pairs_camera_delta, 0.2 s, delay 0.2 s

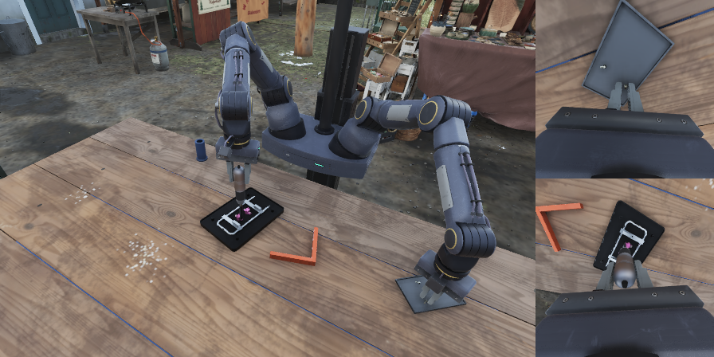R -82 -1 839, -2 78 63, -99 -12 12, 34. L 410 300 739, -2 78 63, 61 51 -60, 11. Base. Camera 1474, 2 -78 -63

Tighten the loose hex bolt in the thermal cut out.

R: position x=-1 y=+2 z=+2 grip=-34 | L: position x=+0 y=+0 z=+0 | base forward=+0 left=+0 turn_left=+0.0
